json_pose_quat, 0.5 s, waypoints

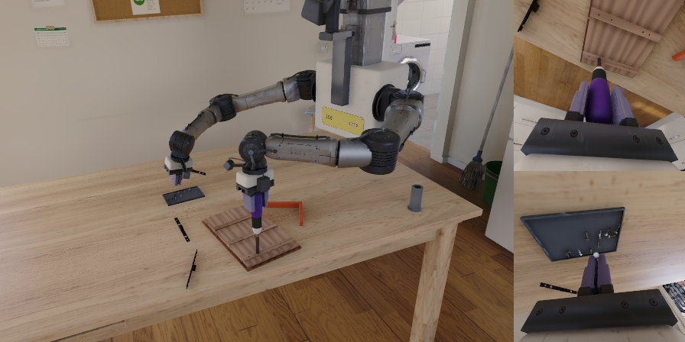R 647 -332 74, 15 -26 -95, 99 -2 16, 2. L 633 177 189, 4 2 -100, -100 -3 -4, 35. Base. Camera 1201 984 763, -52 -73 -43, -80 60 -4
{"right": {"position": [0.647, -0.332, 0.074], "rotation": [0.147, 0.713, 0.685, -0.035], "gripper": 0.002}, "left": {"position": [0.633, 0.177, 0.189], "rotation": [0.022, -0.716, 0.698, -0.006], "gripper": 0.035}, "base": [0.000, 0.000, 0.000]}

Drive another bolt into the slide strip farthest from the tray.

{"right": {"position": [0.623, -0.281, 0.084], "rotation": [0.097, 0.713, 0.677, 0.153], "gripper": 0.003}, "left": {"position": [0.596, 0.160, 0.181], "rotation": [0.138, -0.709, 0.691, -0.044], "gripper": 0.001}}
